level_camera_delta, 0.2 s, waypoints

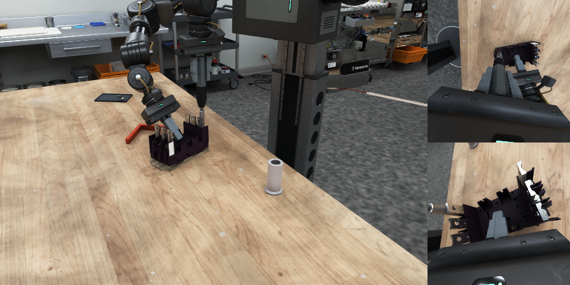R -115 473 998, 54 76 -35, -73 22 -65, 0. L -39 293 1029, 0 100 0, -91 0 -42, 29. Base. Camera 540, 0 44 90, 100 1 0

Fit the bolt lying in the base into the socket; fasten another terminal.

R501505500 L501504500500500499471 B500500500
